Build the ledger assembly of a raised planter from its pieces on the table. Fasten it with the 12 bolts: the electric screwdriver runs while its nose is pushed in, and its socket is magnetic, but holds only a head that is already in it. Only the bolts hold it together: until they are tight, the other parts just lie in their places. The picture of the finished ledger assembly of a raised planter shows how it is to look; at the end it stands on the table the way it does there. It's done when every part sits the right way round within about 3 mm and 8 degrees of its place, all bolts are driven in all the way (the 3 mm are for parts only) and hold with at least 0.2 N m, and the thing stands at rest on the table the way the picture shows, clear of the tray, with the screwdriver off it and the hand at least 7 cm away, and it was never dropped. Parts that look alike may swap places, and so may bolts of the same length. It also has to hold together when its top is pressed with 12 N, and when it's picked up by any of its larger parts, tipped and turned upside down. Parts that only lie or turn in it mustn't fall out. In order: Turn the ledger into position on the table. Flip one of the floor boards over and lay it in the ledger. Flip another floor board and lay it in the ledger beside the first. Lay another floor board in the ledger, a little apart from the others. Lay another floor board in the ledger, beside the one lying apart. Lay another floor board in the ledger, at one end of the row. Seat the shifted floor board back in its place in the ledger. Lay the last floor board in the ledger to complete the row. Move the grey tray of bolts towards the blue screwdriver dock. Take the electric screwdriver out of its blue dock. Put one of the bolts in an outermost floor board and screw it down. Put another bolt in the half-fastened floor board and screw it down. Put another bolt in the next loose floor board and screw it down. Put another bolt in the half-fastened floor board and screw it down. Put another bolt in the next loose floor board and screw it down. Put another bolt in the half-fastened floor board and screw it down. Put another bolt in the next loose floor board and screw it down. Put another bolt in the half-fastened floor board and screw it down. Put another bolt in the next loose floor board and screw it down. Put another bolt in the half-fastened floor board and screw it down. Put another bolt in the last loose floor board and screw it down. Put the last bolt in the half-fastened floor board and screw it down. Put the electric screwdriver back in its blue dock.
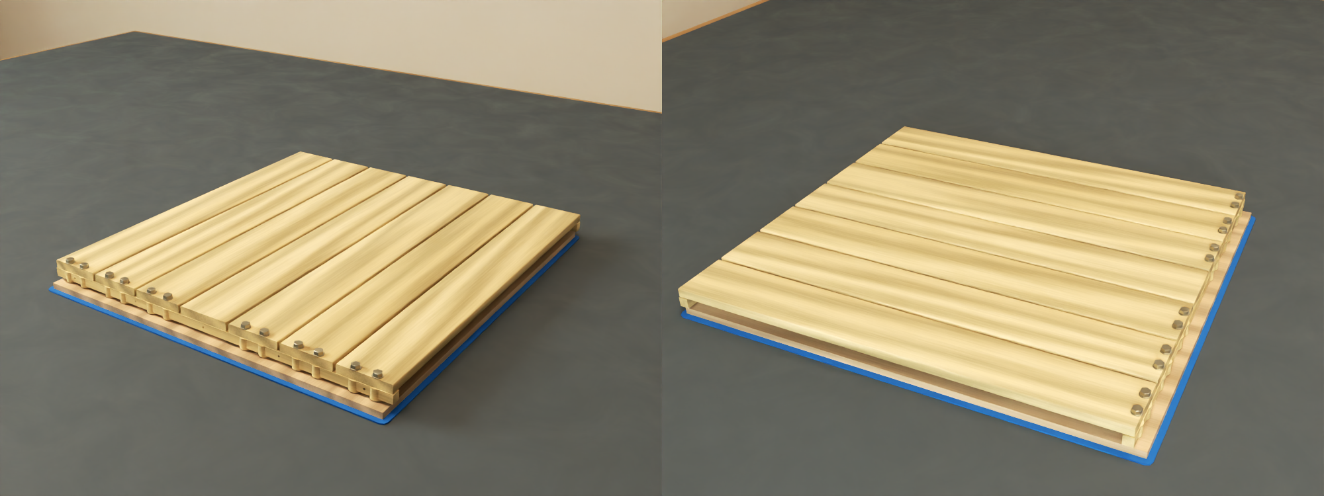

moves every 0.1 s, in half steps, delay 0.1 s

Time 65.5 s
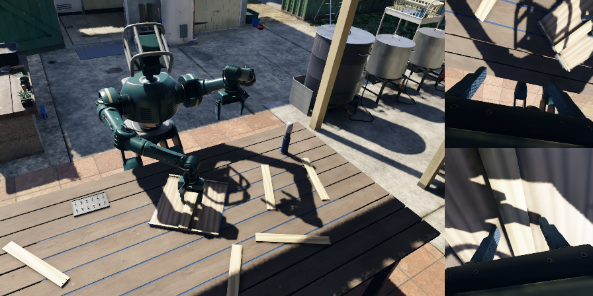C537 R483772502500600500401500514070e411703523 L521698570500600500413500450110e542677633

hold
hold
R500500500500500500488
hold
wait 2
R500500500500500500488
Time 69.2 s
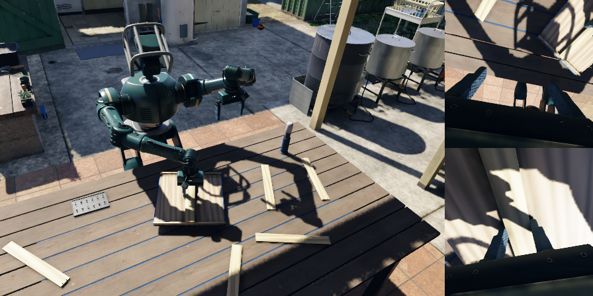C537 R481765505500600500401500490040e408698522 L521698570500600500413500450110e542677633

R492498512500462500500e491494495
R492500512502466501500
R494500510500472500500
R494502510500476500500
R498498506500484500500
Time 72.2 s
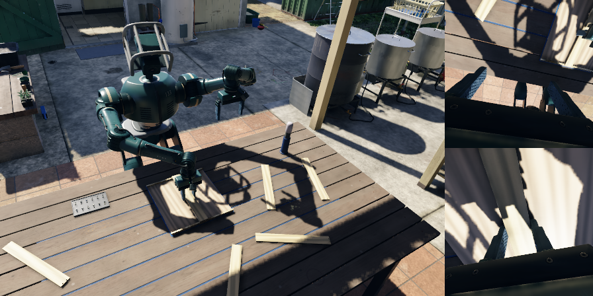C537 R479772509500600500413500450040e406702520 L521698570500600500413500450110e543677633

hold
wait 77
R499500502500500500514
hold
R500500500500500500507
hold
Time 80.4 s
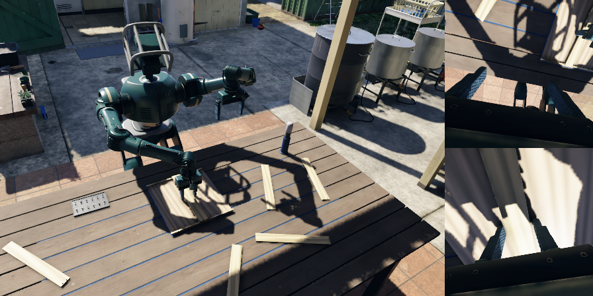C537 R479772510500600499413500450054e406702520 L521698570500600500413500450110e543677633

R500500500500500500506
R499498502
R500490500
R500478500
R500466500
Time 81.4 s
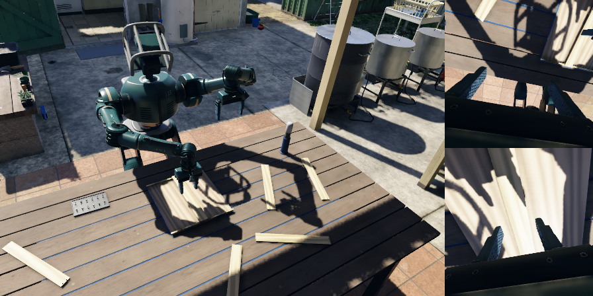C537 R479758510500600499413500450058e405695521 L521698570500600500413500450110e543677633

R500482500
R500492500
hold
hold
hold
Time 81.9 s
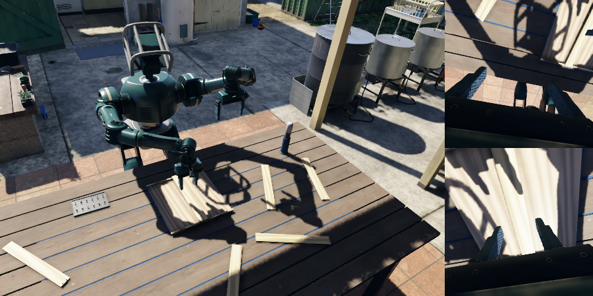C537 R479754510500600499413500450058e404694521 L521698570500600500413500450110e543677633

hold
B500501500
B501504500
B502508500
B502512500
B503515500
B503518500
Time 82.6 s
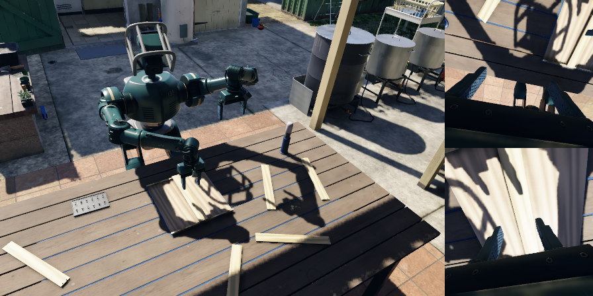C537 R483755511500600499413500450058e407694522 L524698571500600500413500450110e545677634

B504521500
B505524500
B505526500
B506529500
B506532500
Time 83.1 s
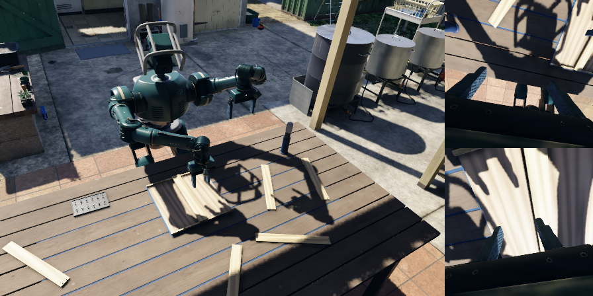C537 R496755515500600499413500450058e421694526 L537698575500600500413500450110e559677639

B507534500
B507536500
B507537500
B507538500
B507539500
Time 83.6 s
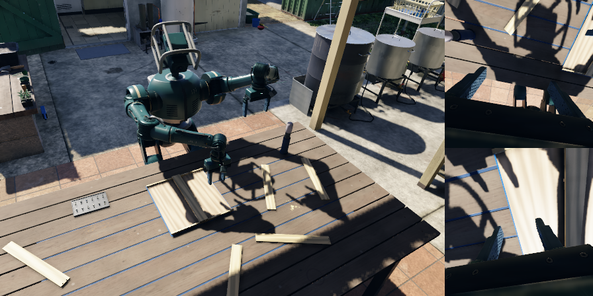C537 R514755521500600499413500450058e439694533 L555698582500600500413500450110e577677645

B508540500
B508541500
B508541500
B508541500
B508540500
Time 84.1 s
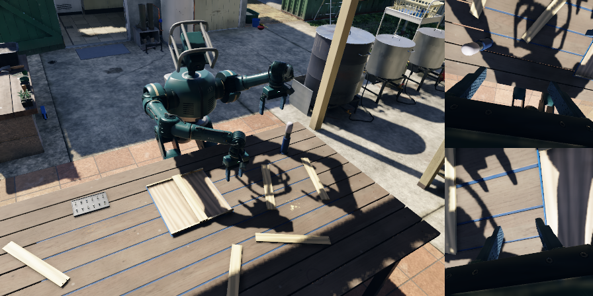C537 R533755527500600499413500450058e456694538 L574698588500600500413500450110e594677650

B508540500
B507539500
B507538500
B507536500
B507534500
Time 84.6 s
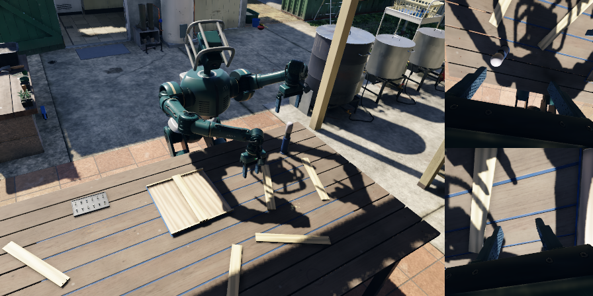C537 R554754535500600499413500450058e479694546 L595698595500600500413500450110e617677658

B506531500
B505529500
B505527500
B505525500
B504522500
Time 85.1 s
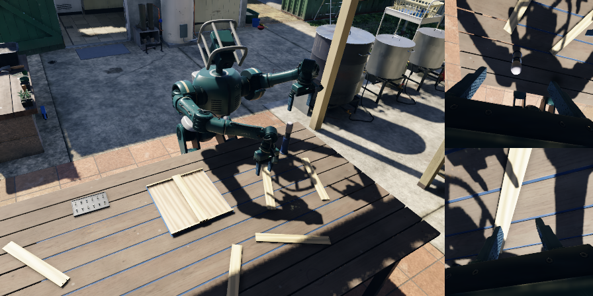C537 R567754539500600499413500450058e491694550 L609698599500600500413500450110e629677662

B504518500
B503514500
B502511500
B501508500
B501505500
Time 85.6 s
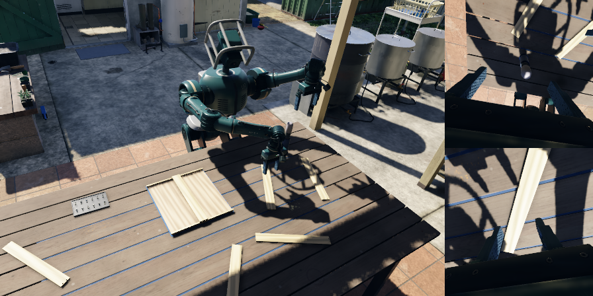C537 R575755542500600499413500450058e500694553 L616698602500600500413500450110e638677665

hold
hold
hold
hold
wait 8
L496502499500498503500
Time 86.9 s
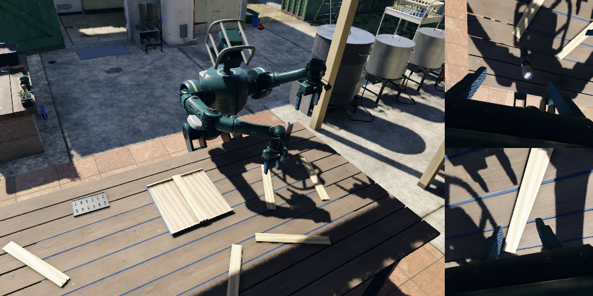C537 R576755542500600499413500450058e501694553 L617698602500600500413500450110e639677666

L489506498499496507500
L483510496499492510500
L476512495499488513500
L467514492500484518500e502502504
L460516491500480524500
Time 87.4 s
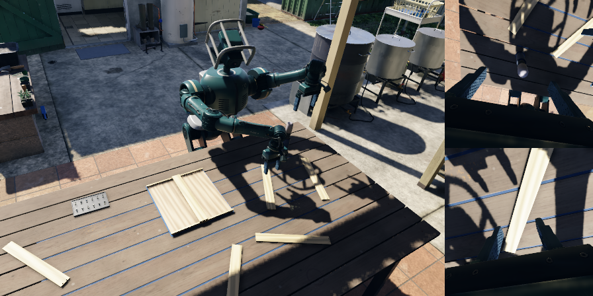C537 R576755542500600499413500450058e501694553 L614700602494600499416495446110e640678665

L453518493503476530500e503506505
L446516492505474534500
L438514492508468536500e503508505
L433510492513462540500
L429504494519458545500e505510507
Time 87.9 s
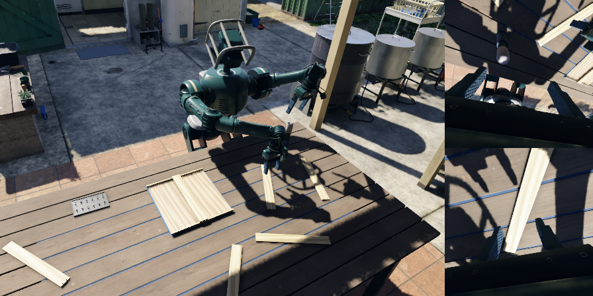C537 R576755542500600499413500450058e501694553 L599704599465594499438476425110e641680667

L427498492525454551500
L423490488531450556500e506512508
L422480483538446560500
L424466471546442566500e506514505
L433452455550438573500
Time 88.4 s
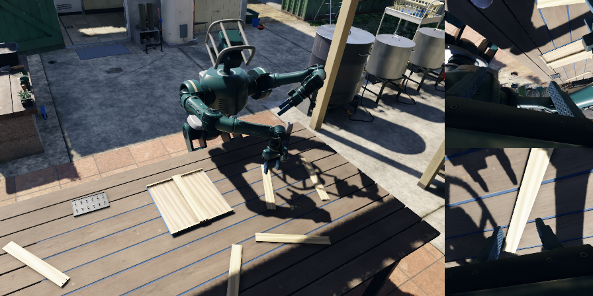C537 R576754542500600499413500450058e501694553 L581703597430571497483479404110e642683668

L447442436552436574500e504514498
L469436417548440573500
L487436399545440573500e501510487
L509444389543440572500
L530454380546438569500e500510482
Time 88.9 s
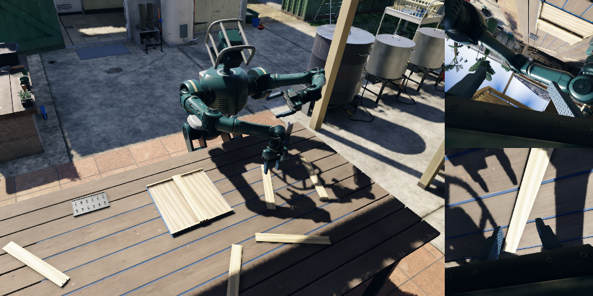C537 R576755542500600499413500450058e501694553 L570687576407518467537535414110e642687665

L549466376549436569500
L569480375550436570500e496508478
L588492375552434574500
L600498372555434577500
L605502379555436577500
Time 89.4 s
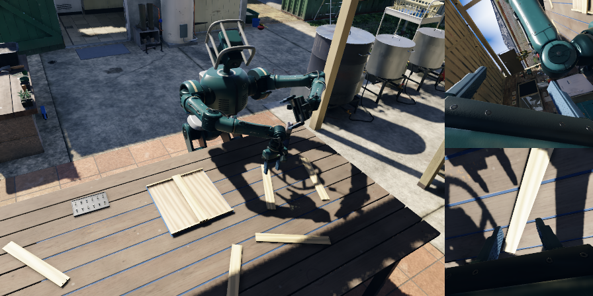C537 R576755542500600499413500450058e501695553 L583681548432493427535585460110e642689660

L602512392554440576500
L593522411552442574500e478488452
L577536429553446573500e478494452
L559554445558452574500e475496449
L538566462557456571500
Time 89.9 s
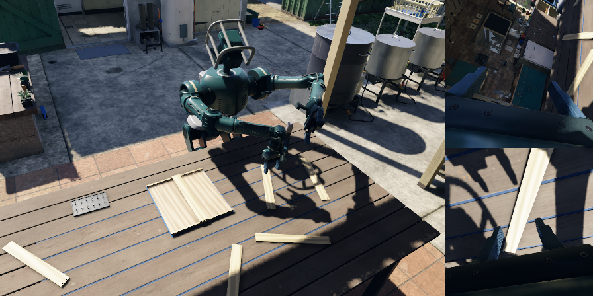C537 R576754542500600499413500450058e501694553 L607685522481507402476596512110e637686648

L521574479560460568500
L511580496562462562500
L512580516563462552500e472484465
L522578535564462542500
L536564550560462531500e477478480
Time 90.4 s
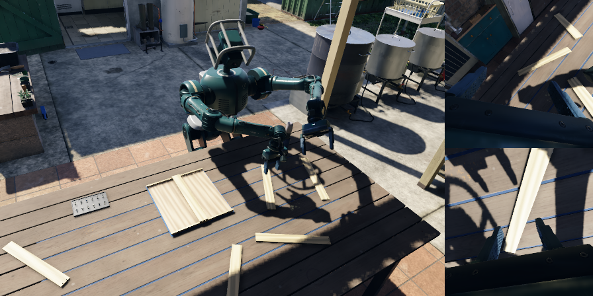C537 R576754542500600499413500450058e501694553 L614706519499559419418546534110e629683636

L548554560557462523500
L554540568552462516500e479474490
L552526572549464514500
L548512573545466512500e484476494
L539504571540470511500
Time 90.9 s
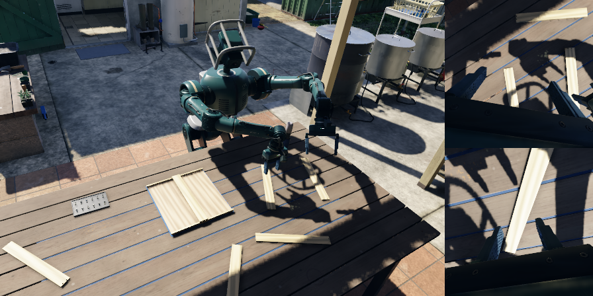C537 R576755542500600499413500450058e501694553 L626717535506590456403515517110e624678633

L532498567535474509500e487480497
L524492564532476509500
L518486555527478508500
L512484550525480508500e488486495
L510486543523484507500
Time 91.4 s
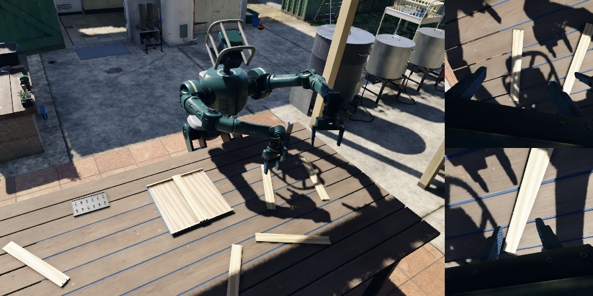C537 R576754542500600499413500450058e501694553 L633715552504599485400504497110e621674633

L505484536519488506500
L503488530515490505500
L503490521509492502500e496490502
L501492514506494502500
hold
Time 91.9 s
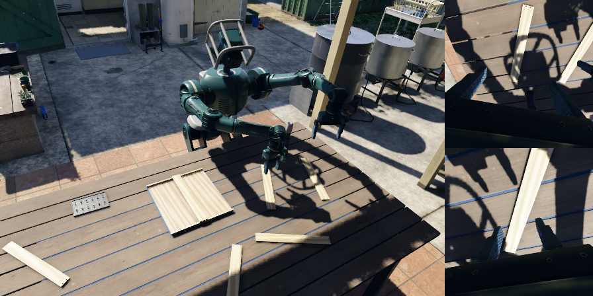C537 R576754542500600499413500450058e501694553 L635712559501600498401501488110e620672633

L500500503
hold
hold
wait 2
L501508498
L501522498500500500487
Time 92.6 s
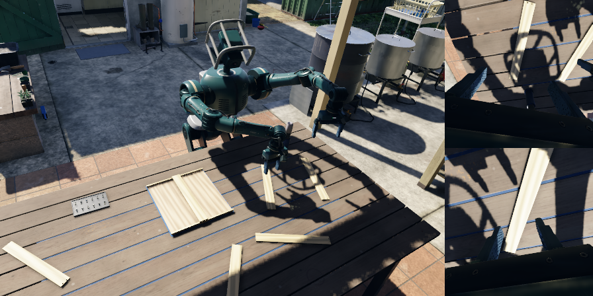C537 R576755542500600499413500450058e501694553 L635712560500600499401500487110e620672633

L503544497
L502562494500500500478
L505580491e515528498
L505596491500500500485
L504606490
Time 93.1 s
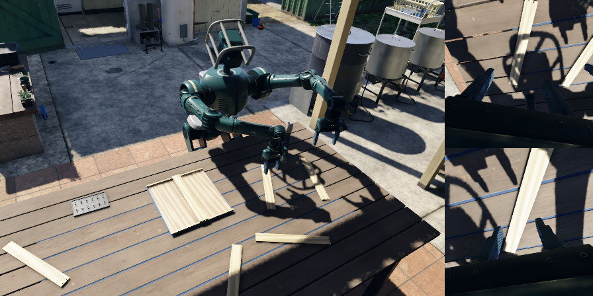C537 R576755542500600499413500450058e501694553 L635724559500600499401500487085e623676633

L504604490500500500491e512542489
L504604490
L502602491
L504596493
L505580494e499538486
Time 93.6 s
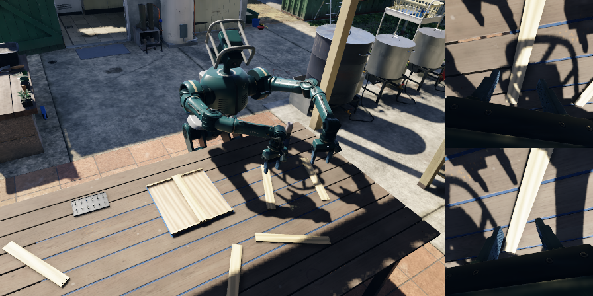C537 R576755542500600499413500450058e501694553 L636754556500600500401500487067e626691630

L502558494
L500538497500500500503
L500520497
hold
L500502500500500500496
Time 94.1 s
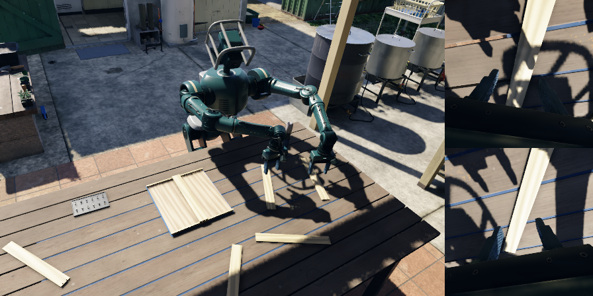C537 R576754542500600499413500450058e501694553 L637766555500600499401500487070e626695628

hold
hold
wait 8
L500502500
L497508500
L494518500
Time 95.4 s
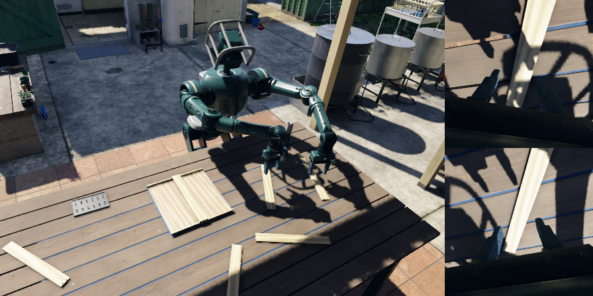C537 R576755542500600499413500450058e501695553 L637766555500600500401500487066e626696628

L492526501499498502500
L493528499
L494522500
L496516499
hold
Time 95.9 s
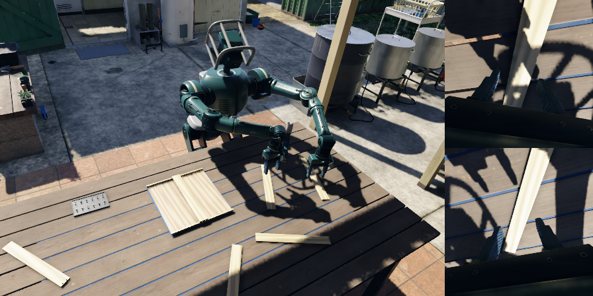C537 R576755542500600499413500450058e501695553 L635772555500600499401500486066e626698628

hold
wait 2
L500500500
L499504502
L499508502
L500510500
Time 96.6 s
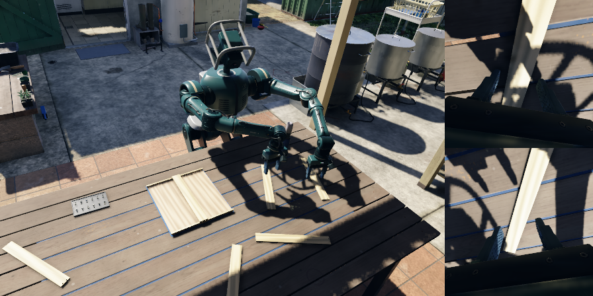C537 R576755542500600499413500450058e501695553 L635773555500600499401500486066e626699628

L500510500
L498510499
L500500500
hold
hold
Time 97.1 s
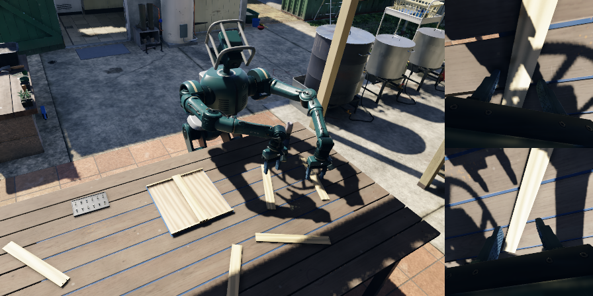C537 R576755542500600499413500450058e501694553 L635774555500600499401500486066e626700627

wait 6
L500500500500500500487
hold
L499496502500500500475
hold
hold
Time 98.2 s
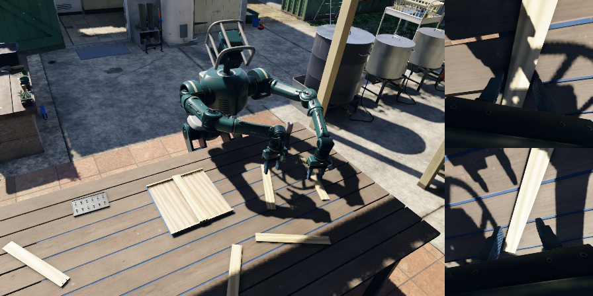C537 R576755542500600499413500450058e501695553 L635774555500600499401500486048e626700628

hold
L500500500500500500487
hold
hold
hold
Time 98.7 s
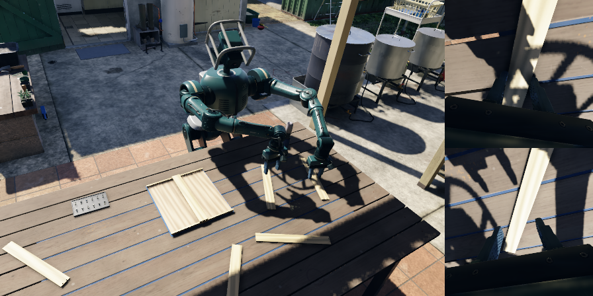C537 R576755542500600499413500450058e501695553 L635774556500600499401500486039e626699628

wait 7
L501494498
L501486498
L498472499
L498458499
L494442498495504503500
L486434498489512506500
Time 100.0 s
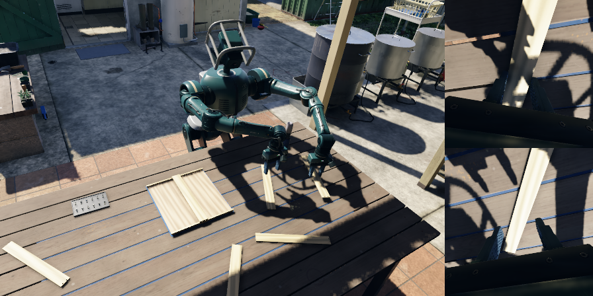C537 R576755542500600499413500450058e501695553 L635769555500600499401500486039e626697628

L476432497480522514500e526466544
L466436497470530519500
L457436495460538521500
L450438494453542523500
L448440492449544522500
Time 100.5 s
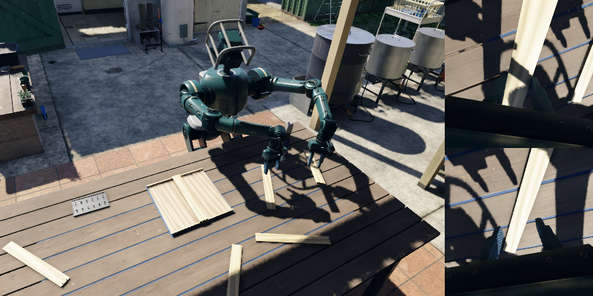C537 R576755542500600499413500450058e501694553 L628752554485597479401487509039e634690640

L448442492446542519500
L447442494443540517500e528528562
L449442495440538514500
L449442495437534512500
L450444496437530509500
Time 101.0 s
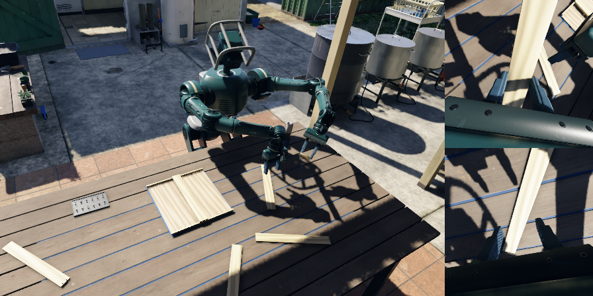C537 R576755542500600499413500450058e501695553 L614736553457573447415488552039e642697657

L450448496434528506500
L450448496431524503500e509554532
L452448498429520502500
L452450501432514502500
L459458501439510500500
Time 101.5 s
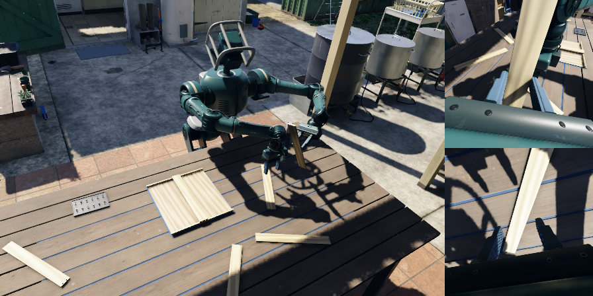C537 R576755542500600499413500450058e501695553 L600721552439527426431526567039e645715667

L467466501448508499500e486580501
L476474500460504500500
R500498500501500498500 L486484501473502500500
R500490503507504495500 L492492501e493530496
R502474504514508491500
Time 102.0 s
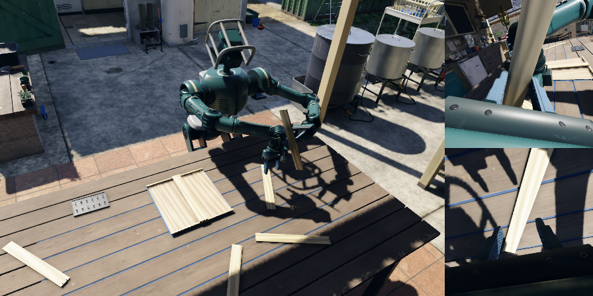C537 R576754542500600500413500450058e501694553 L594714552436500423433548556039e643727667

R501458508522512484500 L497500500500500500500
R502440513531516477500
R503424518543522471500
R503414518552526468500
R503410518556526469500e455510485
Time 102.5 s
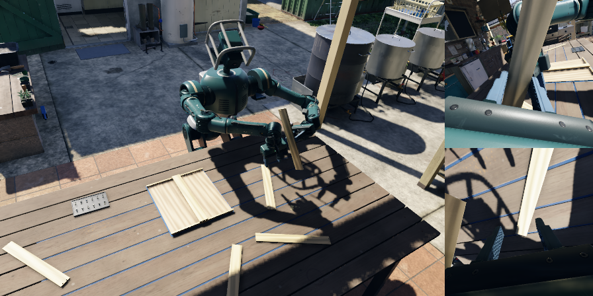C537 R576742545518596521410525464058e493695550 L593714552435499424433549556039e642729666

R502408515557524470500
R504408517559522472500
R501412517560520473500
R502412515564516476500
R501414514564514479500
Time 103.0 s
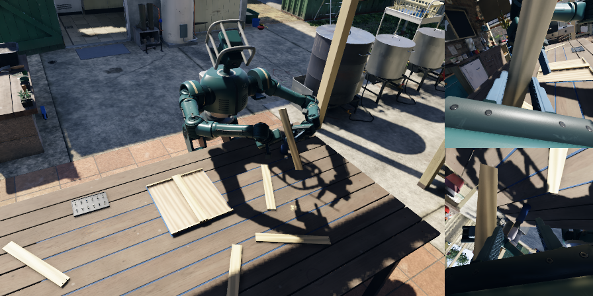C537 R577718549549566557417556505058e483700547 L593714552435499424433549556039e642729666

R501418514564512479500e490558496
R498422511562510480500e497574500
R498432509558506482500e506578505
R499440507547504485500e509562508
R499464504535502490500
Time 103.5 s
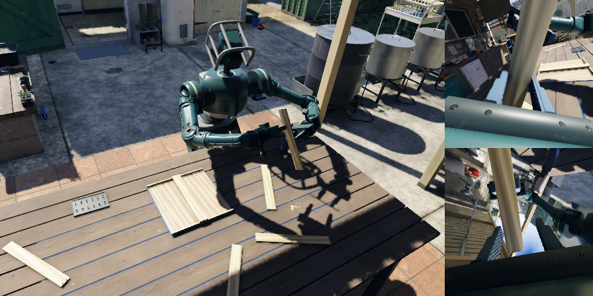C537 R576695552564513576432555548058e481717547 L593713552435499424433549556039e642729666

R500476503522500493500e508532507
R500486503511500496500
hold
hold
hold
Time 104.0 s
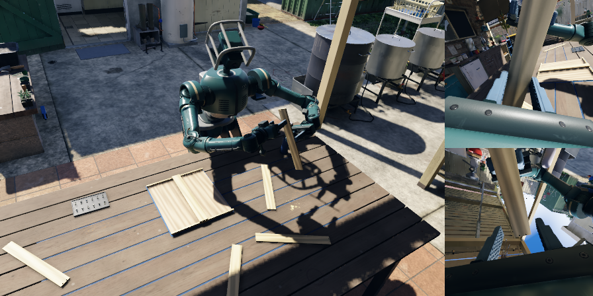C537 R576691552565500576434550556058e482721548 L593714552435499424433549556039e642729666

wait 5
R502500501
R505500507
R512502513e513512506
R521502521
R526502528
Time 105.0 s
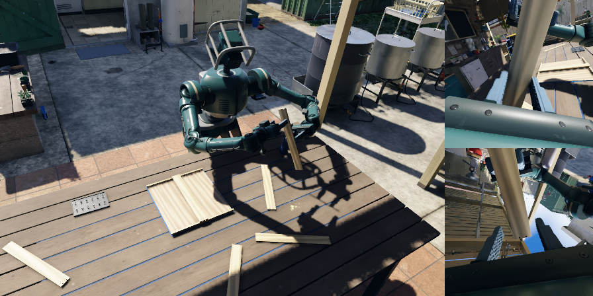C537 R578691554565500576434550556058e483722548 L593714552435499424433549556039e642729666

R526502528
R523500525500500500493
R515500519
R509500511
R505500504
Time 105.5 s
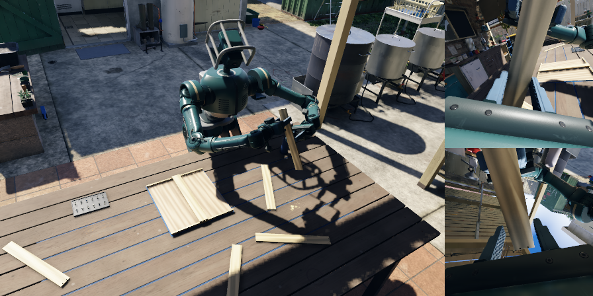C537 R584691560565500576434550556051e487724549 L593714552435499424433549556039e642729666

hold
hold
R500500500500500500486
hold
hold
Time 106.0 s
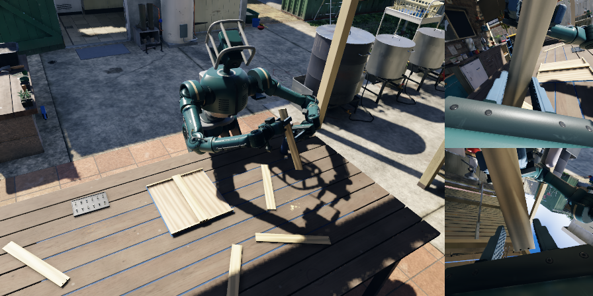C537 R584691561565500576434550556044e487724549 L593714552435499424433549556039e642729666

hold
R500500500500500500490
R500500500500500500490
R500500500500500500490
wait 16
L500500500500500500514
hold
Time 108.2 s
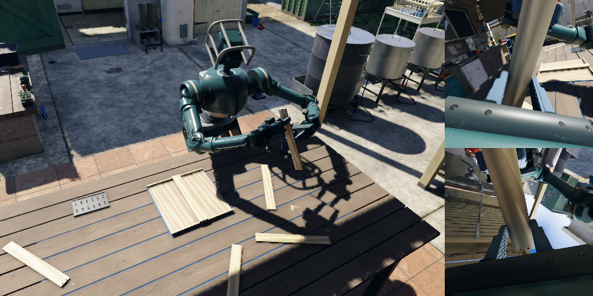C537 R584691561565500576434550556039e487724549 L593714552435499424433549556039e642729667

L502500501498500499513
hold
L505500507500500500500
R497502500 L511500515
R490504499496500502500 L519500524
